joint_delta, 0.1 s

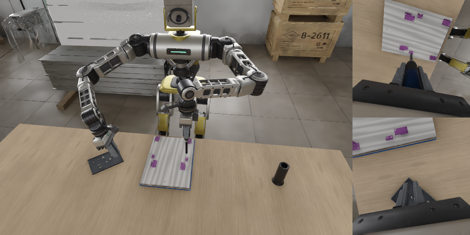R joints 63 49 -73 81 -90 71 -66, 507 -232 824, 5 34 -94, 100 4 7, 13. L joints 84 27 -80 93 -95 97 -22, 459 86 947, 0 0 -100, -100 -4 0, 31. Torso joints 392. Base. Camera 1140 176 1590, -76 -15 -63, -17 99 -3

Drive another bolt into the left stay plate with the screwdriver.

R552483434503385588534500 L482505489504483482499470 B500500500
